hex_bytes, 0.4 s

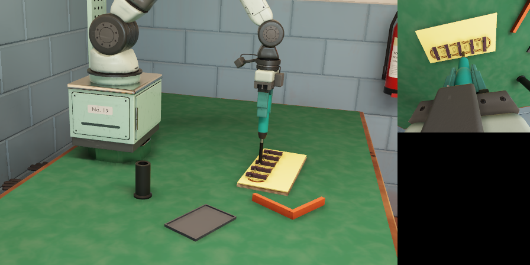R 203 368 1372, 0 100 -1, -36 -1 -93, 34. Camera 552, 1 31 95, 100 -4 0

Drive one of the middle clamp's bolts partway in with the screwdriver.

81A7FB7F2800800800FF1
